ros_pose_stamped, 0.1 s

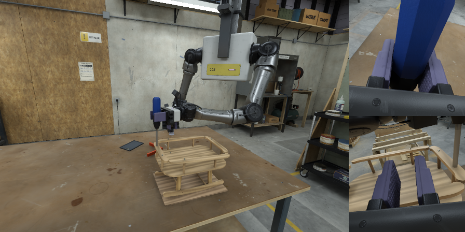R 466 -121 255, 72 67 17, 68 -74 0, 22. L 613 -121 336, 88 -47 -1, -47 -88 -1, 32. Base. Camera 1154 319 519, -82 -51 -25, -54 84 3
right_pose: {position: {x: 0.4659, y: -0.1215, z: 0.2546}, orientation: {x: -0.600, y: -0.236, z: -0.713, w: 0.277}}
right_gripper: {position: 0.0219}
left_pose: {position: {x: 0.6131, y: -0.1209, z: 0.3356}, orientation: {x: 0.690, y: -0.176, z: 0.681, w: 0.170}}
left_gripper: {position: 0.0318}
base: {forward: 0.0000, left: 0.0000, turn_left: 0.000}

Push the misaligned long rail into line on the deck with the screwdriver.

right_pose: {position: {x: 0.4656, y: -0.1242, z: 0.2552}, orientation: {x: -0.593, y: -0.269, z: -0.717, w: 0.249}}
right_gripper: {position: 0.0279}
left_pose: {position: {x: 0.6145, y: -0.1205, z: 0.3580}, orientation: {x: 0.693, y: -0.162, z: 0.684, w: 0.159}}
left_gripper: {position: 0.0199}
base: {forward: 0.0000, left: -0.0001, turn_left: 0.000}
